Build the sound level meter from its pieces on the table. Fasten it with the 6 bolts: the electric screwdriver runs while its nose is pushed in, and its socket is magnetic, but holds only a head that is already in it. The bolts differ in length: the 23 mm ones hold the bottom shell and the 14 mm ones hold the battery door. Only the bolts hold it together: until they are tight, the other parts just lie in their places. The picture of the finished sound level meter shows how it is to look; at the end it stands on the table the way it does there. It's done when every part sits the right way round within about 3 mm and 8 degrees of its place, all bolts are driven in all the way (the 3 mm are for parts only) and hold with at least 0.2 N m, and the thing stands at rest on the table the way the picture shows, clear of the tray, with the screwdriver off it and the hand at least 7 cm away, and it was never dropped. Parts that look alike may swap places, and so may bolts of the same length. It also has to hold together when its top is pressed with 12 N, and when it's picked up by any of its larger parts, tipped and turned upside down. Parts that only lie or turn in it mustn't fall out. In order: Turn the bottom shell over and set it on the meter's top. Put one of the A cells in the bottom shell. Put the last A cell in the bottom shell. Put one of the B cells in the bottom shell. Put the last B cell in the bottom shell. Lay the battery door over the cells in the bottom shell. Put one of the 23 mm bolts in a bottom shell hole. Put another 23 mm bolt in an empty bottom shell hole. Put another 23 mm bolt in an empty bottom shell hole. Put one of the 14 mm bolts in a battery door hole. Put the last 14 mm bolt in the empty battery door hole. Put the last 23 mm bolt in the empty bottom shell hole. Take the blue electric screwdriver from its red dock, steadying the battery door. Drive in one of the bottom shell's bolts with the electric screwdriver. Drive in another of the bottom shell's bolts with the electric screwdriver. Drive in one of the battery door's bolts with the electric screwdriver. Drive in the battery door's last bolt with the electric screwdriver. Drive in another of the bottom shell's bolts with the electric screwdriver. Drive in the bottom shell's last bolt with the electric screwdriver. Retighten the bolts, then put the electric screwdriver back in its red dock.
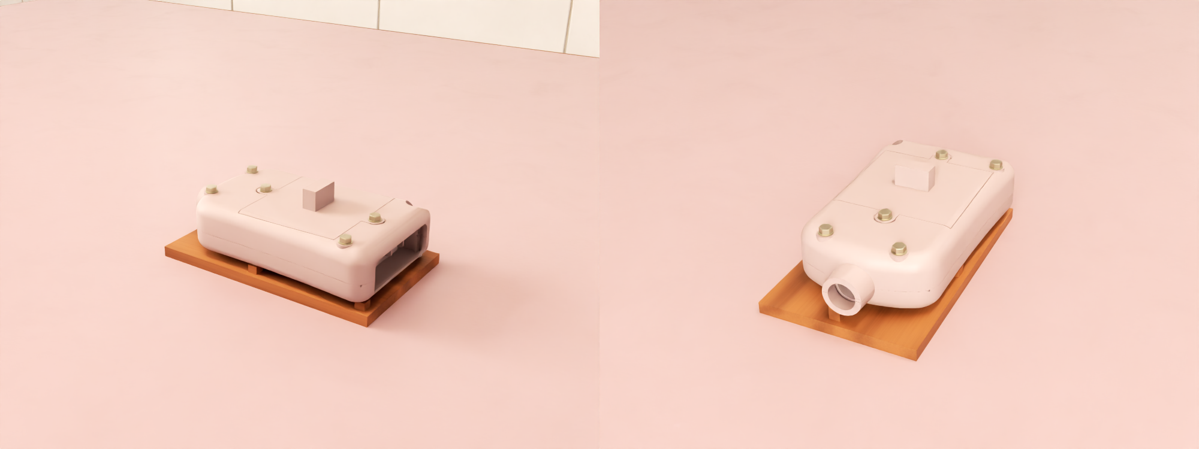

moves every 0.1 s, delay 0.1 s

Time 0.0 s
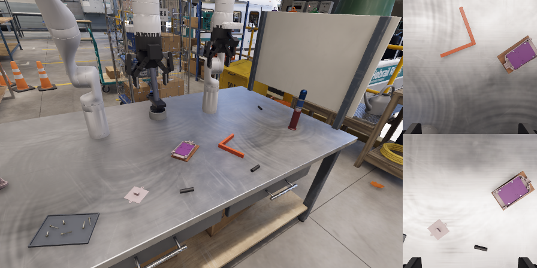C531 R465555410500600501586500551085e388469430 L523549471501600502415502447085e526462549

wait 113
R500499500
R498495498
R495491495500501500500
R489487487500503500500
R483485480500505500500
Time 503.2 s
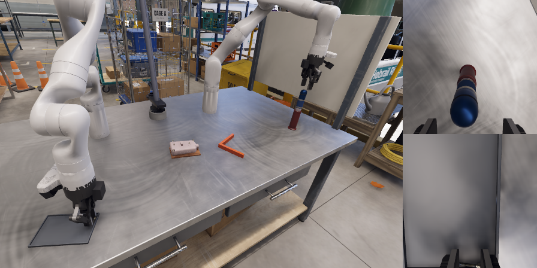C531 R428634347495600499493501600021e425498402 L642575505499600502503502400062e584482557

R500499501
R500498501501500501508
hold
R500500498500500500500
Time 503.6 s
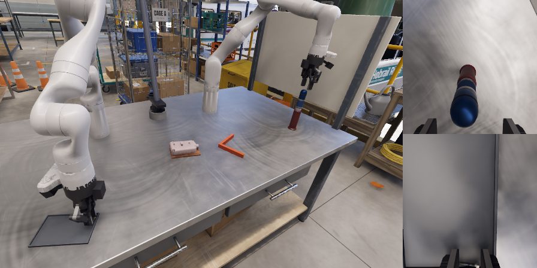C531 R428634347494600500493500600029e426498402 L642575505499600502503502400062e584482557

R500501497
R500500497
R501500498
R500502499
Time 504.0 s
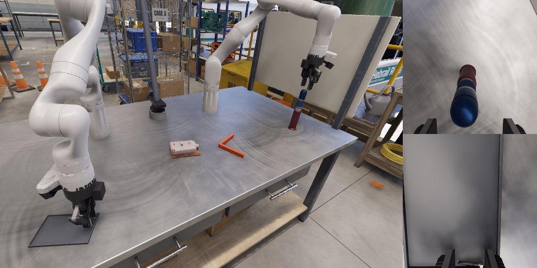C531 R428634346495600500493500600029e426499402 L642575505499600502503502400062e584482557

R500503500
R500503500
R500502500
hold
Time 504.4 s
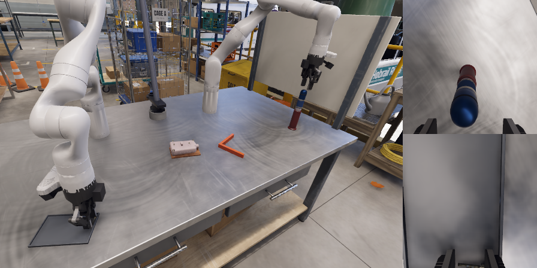C531 R428635346495600500493500600029e426499401 L642575505499600502503502400062e584482557

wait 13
R500501500500500500490
R500501500500500500490
R500501500500500500490
hold
hold
hold
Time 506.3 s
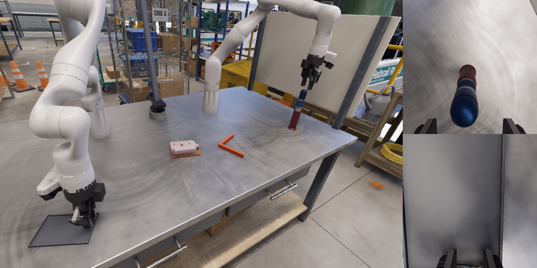C531 R428635346495600500493500600025e426499401 L642575505499600502503502400062e584482557

hold
hold
R500501500500500500505
hold
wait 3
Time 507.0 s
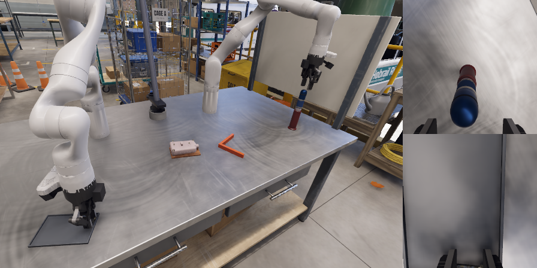C531 R428635346495600500493500600025e426499401 L642575505499600502503502400062e584482557

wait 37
R499498500
R497495499
R496494499500503500500
R495495499500506500500
R496497499500510500500
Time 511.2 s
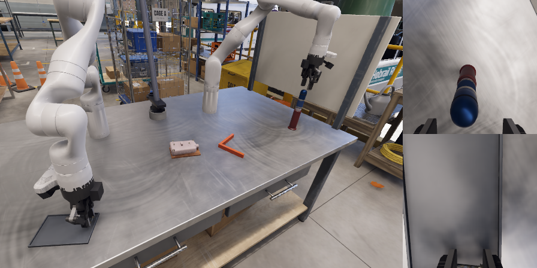C531 R427634346495600500496500600025e425499402 L642575505499600502503502400062e584482557

R498497499500513500500
R499499499500516500500
R498500499500517500500
R498500500500518500500
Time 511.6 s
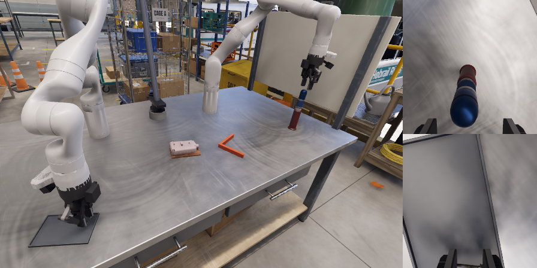C531 R426633345495600501519500598025e427499402 L642575505499600502503502400062e584482557

R498500500500518500500
R497500500500518500500
R496501500500518500500
R497500500500518500500
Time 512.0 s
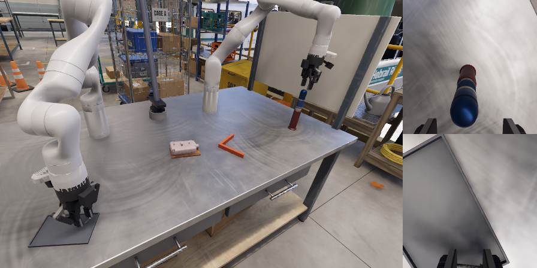C531 R425632344495600502545500589025e429500403 L642575505499600502503502400062e584482557

R498501500501518500500
R498500499500518500500
R498501499500518500500
R498501500500517500500
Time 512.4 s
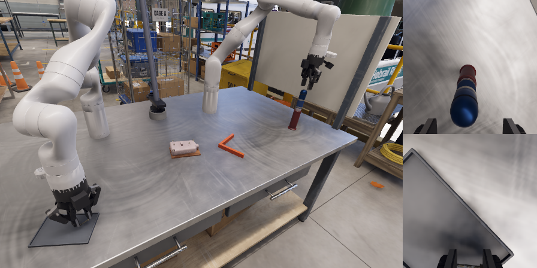C531 R424633344496600503565500576025e431502402 L642575505499600502503502400062e584482557

R498501500500516500500
R498501500500514500500
R498501500500512500500
R498502499500508500500
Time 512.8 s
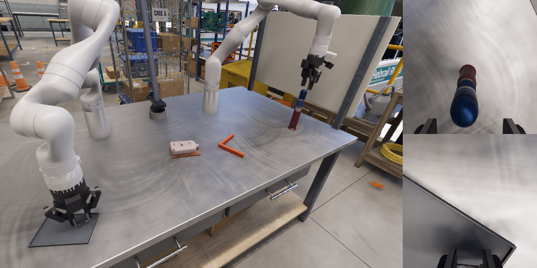C531 R423633344497600504581500559025e433503402 L642575505499600502503502400062e584482557

R498503499500505500500
R498505499
R498505499
hold
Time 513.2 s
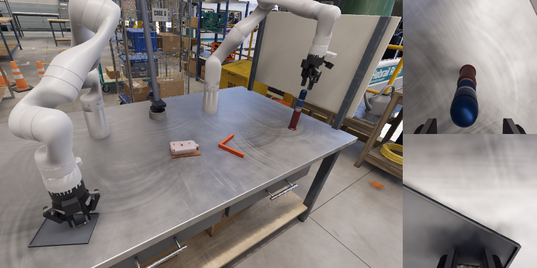C531 R422635343497600505584500554025e433505401 L642575505499600502503502400062e584482557

hold
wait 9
R500500500500501500515
R500500500500501500507
hold
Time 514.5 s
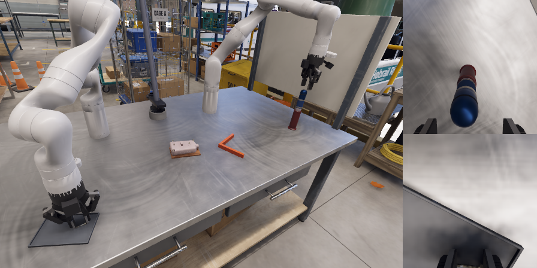C531 R422635343497600504585500553025e433505401 L642575505499600502503502400062e584482557

hold
R500499500
R500497500
R500494500
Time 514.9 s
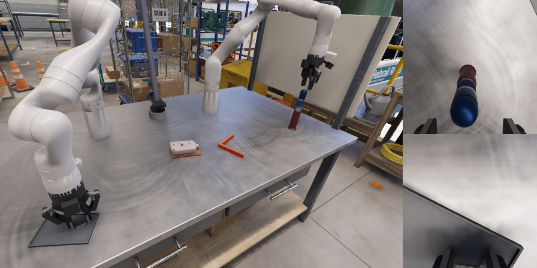C531 R422635343497600505585500553032e433505401 L642575505499600502503502400062e584482557

R501493500
R501495501
hold
hold
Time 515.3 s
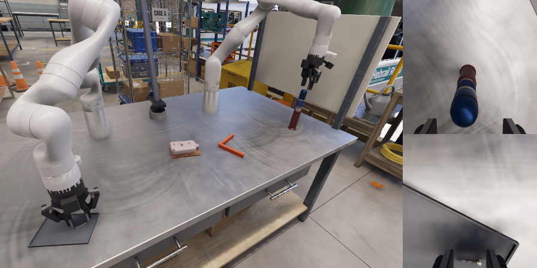C531 R422633343497600504585500553032e433504402 L642575505499600502503502400062e584482557

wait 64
R500499500500499500480
R500497500501498500500
R501495500502497501500
R501494500502495502500
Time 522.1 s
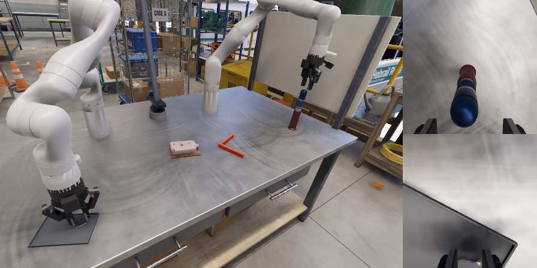C531 R422632343497600505584500554013e433503402 L642575505499600502503502400062e584482557

R502495501504491503500
R502496501505488504500
R502496501506486506500
R503497501506485507500
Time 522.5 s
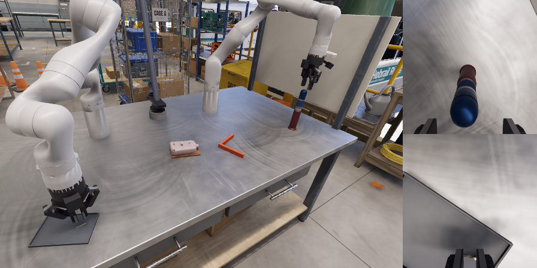C531 R423630344491599510575500566012e435506402 L642575505499600502503502400062e584482557

R504498501506484507500
R503498501506484507500
R502498502505484507500
R503497502504484508500
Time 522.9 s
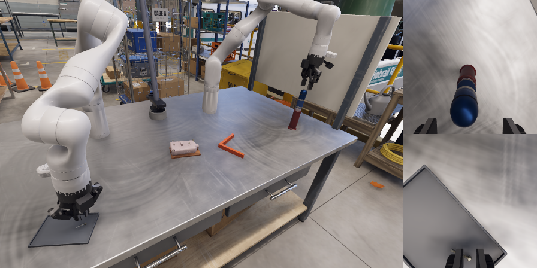C531 R424629345478596516557500582012e440511401 L642575505499600502503502400062e584482557

R504499502504484508500
R504499501504484508500
R502499500503485509500
R504499501502484509500
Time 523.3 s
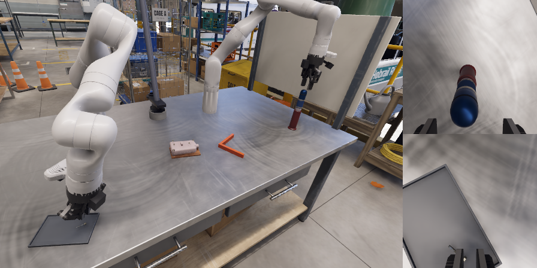C531 R425628346464592514536500593012e446515403 L642575505499600502503502400062e584482557

R503499501502484509500
R502498501501484509500
R503499501501484509500
R504499500500484509500
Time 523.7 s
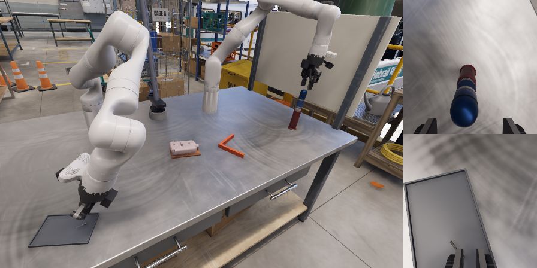C531 R426628347450586506513500599012e453518409 L642575505499600502503502400062e584482557

R503500500500484509500
R503500501499484509500
R503499501499484509500
R503500501498484509500
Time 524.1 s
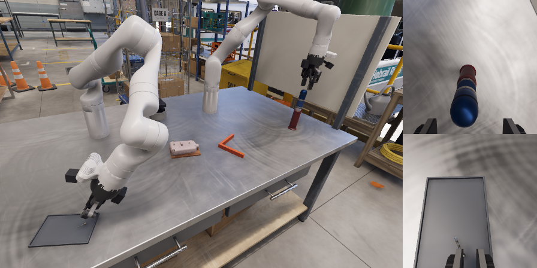C531 R427627347439579493489501599012e461520417 L642575505499600502503502400062e584482557

R503501501497484509500
R503501501497484509500
R504500500497485508500e514504525
R502501500497487507500
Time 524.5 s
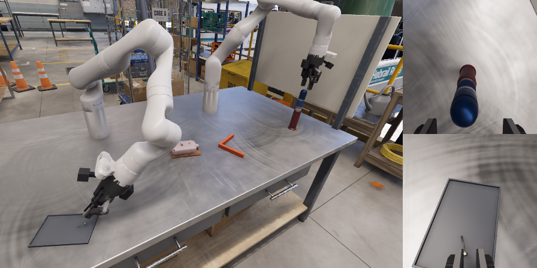C531 R428628347433570476466500594012e468522428 L642575505499600502503502400062e584482557

R503501500497489505500
R502502500497492504500
R501501500498495503500
R500502501
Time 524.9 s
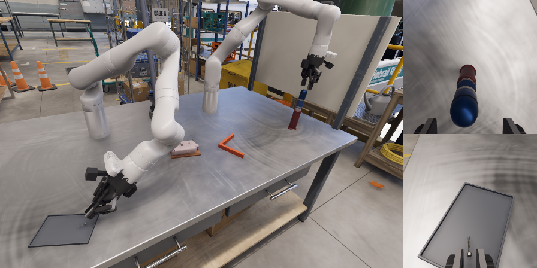C531 R429629347432564464453501588012e472524434 L642575505499600502503502400062e584482557

hold
hold
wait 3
R500500500500499500500
hold
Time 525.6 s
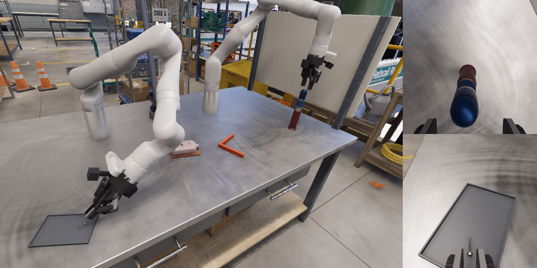C531 R429629347432563463452501588012e472524435 L642575505499600502503502400062e584482557

hold
hold
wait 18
R497501498
R493504496
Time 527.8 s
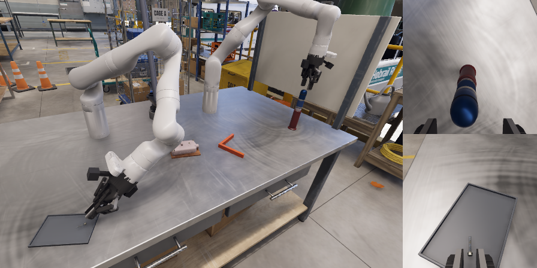C531 R429629347433563462451501587012e472524435 L642575505499600502503502400062e584482557

R490508495500501500500
R492511495
R495510497
R497507498
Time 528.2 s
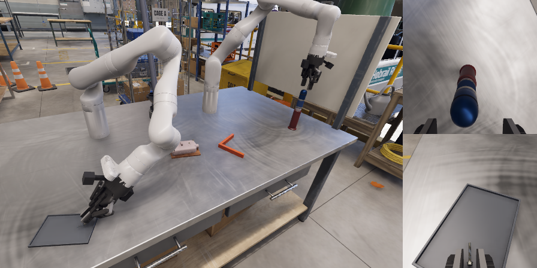C531 R425632345432563463452501588012e472527432 L642575505499600502503502400062e584482557

R498505499
R498506499
hold
hold
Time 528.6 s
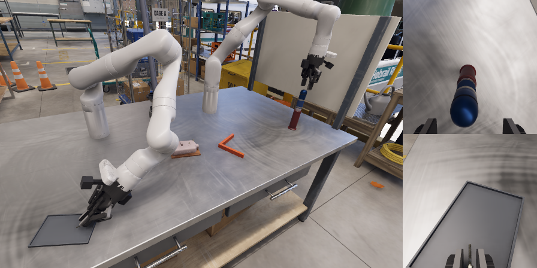C531 R424635345432563463452501588012e473529431 L642575505499600502503502400062e584482557

R500500500500500500494
R500500500500500500494
R500500500500500500494
hold
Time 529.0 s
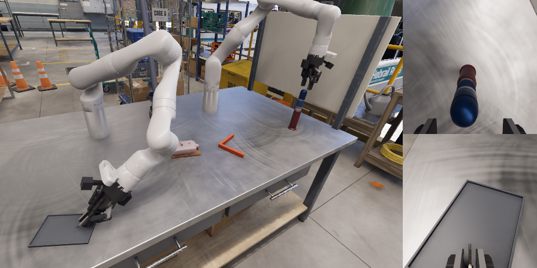C531 R424635344432563463452501588006e473529431 L642575505499600502503502400062e584482557

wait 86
R500498500
R500493500
R503485503501499498500
R507478508502498497500
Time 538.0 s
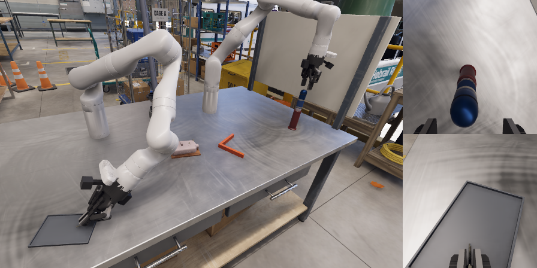C531 R424634345432563463452501588006e472528431 L642575505499600502503502400062e584482557

R515473516503496494500
R522472526505495491500
R529473532507493489500
R533478537509492489500
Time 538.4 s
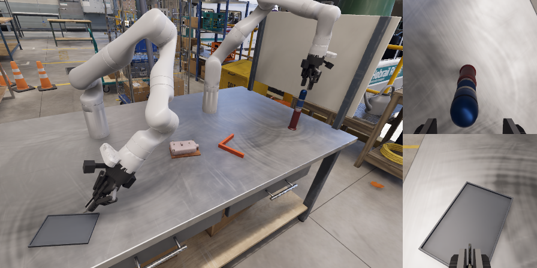C531 R430623351440571462448501585006e466512438 L642575505499600502503502400062e585482557

R533482539510492488500
R533486541511492488500
R531489541511492488500
R532490542511491488500e464469504
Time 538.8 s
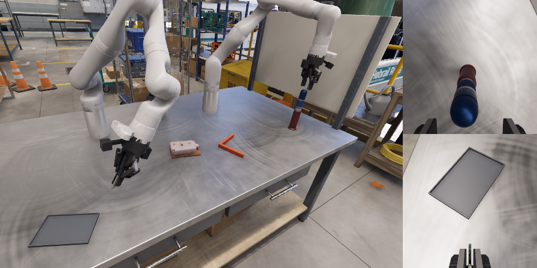C531 R445615368459585466438500578006e453493446 L642575505499600502503502400062e585482557

R532491541512491488500
R533494542513492489500
R533498542513492489500
R534500542514492489500
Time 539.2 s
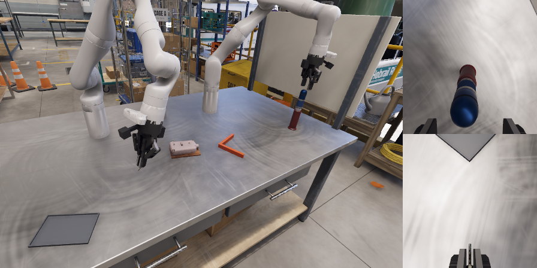C531 R461611388480596479427500568006e437480448 L642575505499600502503502400062e585482557

R533501541514492490500
R534502543514491490500
R532502543515491490500
R530502541515492491500
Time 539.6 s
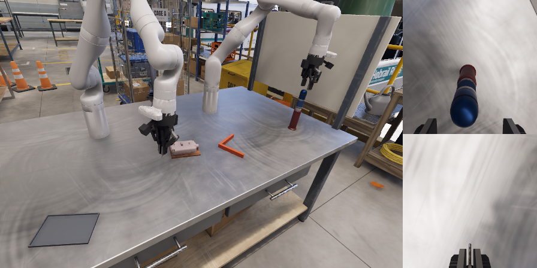C531 R474611404495600494419499559006e433478446 L642575505499600502503502400062e584482557

R531504540515492491500
R533507541516491492500
R532509539515491493500
R531511537515492494500
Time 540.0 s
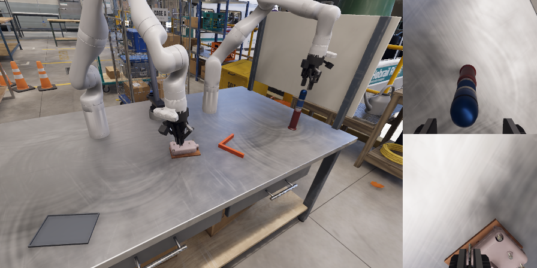C531 R490612424508598518411499546006e434481437 L642575505499600502503502400062e584482557

R526512530513494495500
R518514522510496496500
R511514515506497497500
R506513508504499498500
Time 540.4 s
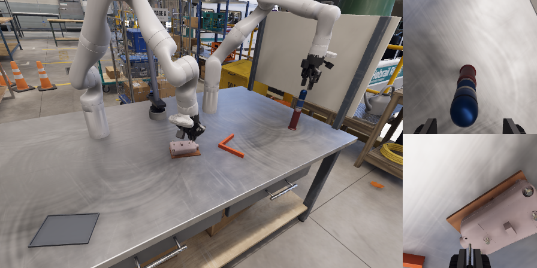C531 R499616436512593533407498537006e439488430 L642575505499600502503502400062e584482557

R503509504502500499500
R501505500
hold
hold
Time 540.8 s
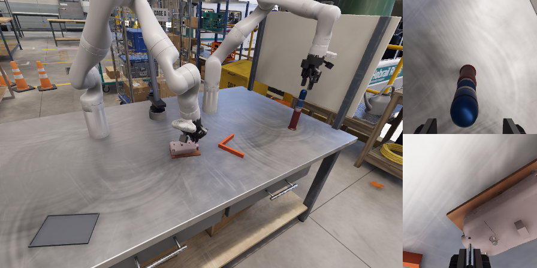C531 R501619438513593536407499537006e440489429 L642575505499600502503502400062e584482557

hold
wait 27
R500501500
R500503500500500499500
R500505500
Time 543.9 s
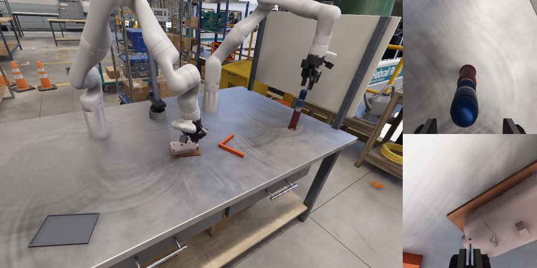C531 R501620437513592536407499537006e440489428 L642575505499600502503502400062e584482557

R500505500
R501503500
R501502500
hold
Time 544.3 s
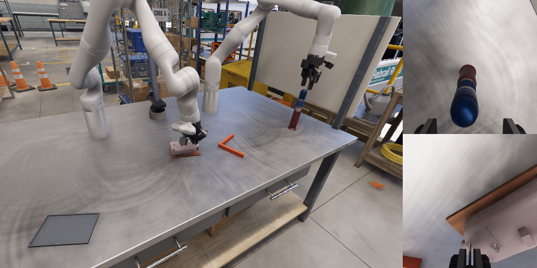C531 R501622437514592536407499537006e441490428 L642575505499600502503502400062e584482557

R501500501
hold
hold
R500501501
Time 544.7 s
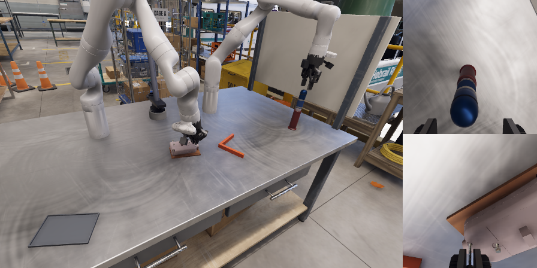C531 R501622438514592536407499537006e441490428 L642575505499600502503502400062e584482557

hold
R500501501501500499500
R500501501504500498500
R499501500507501497500
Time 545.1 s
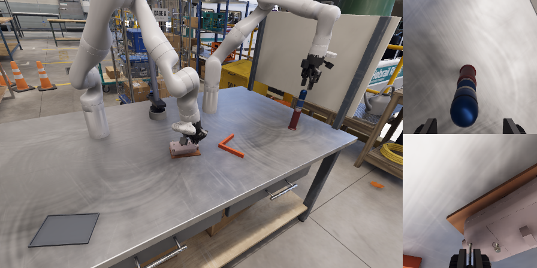C531 R501622438515591538407500537006e440491426 L642575505499600502503502400062e584482557

R499502499509500497500
R498502498509500497500
R499503496509500496500
R499503497508500497500
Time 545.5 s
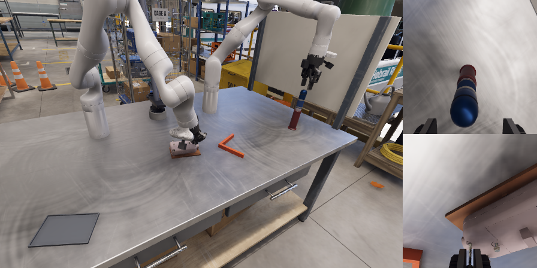C531 R501622437519586548407500537006e438494419 L642575505499600502503502400062e584482557

hold
hold
R500500499
R500500499
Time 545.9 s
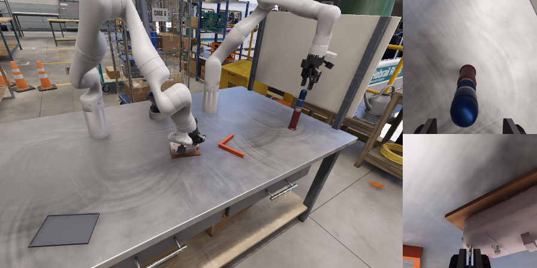C531 R500623437521583552407500537006e437497413 L642575505499600502503502400062e584482557

hold
R500500499500500500506
hold
hold
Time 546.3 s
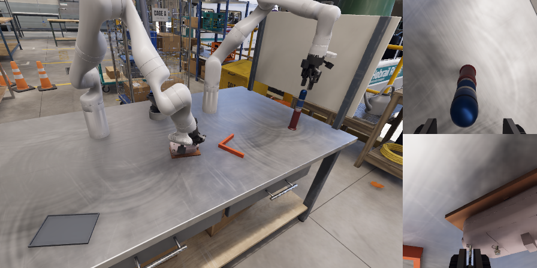C531 R500623437521583552407500537010e437497413 L642575505499600502503502400062e584482557

R500500500
R500498501
R500495501
R500492500
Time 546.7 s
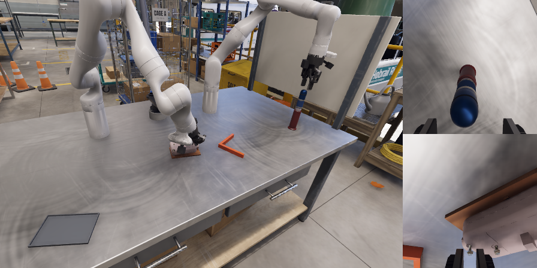C531 R500622437521583552407500537012e437497413 L642575505499600502503502400062e584482557

R500490500
R500491500
hold
hold
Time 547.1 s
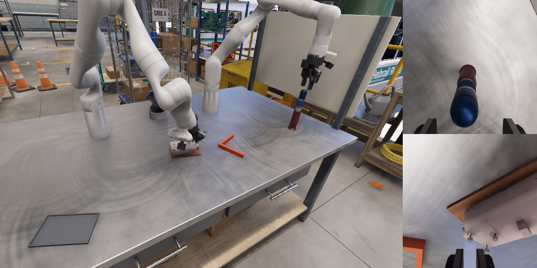C531 R500618437521583552407500537012e436495415 L642575505499600502503502400062e584482557

hold
hold
hold
hold
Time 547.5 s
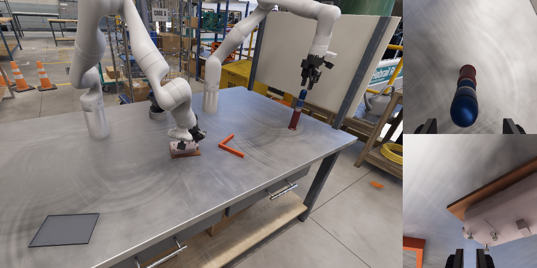C531 R500618437521583552407500537012e436495414 L642575505499600502503502400062e584482557

hold
hold
hold
hold
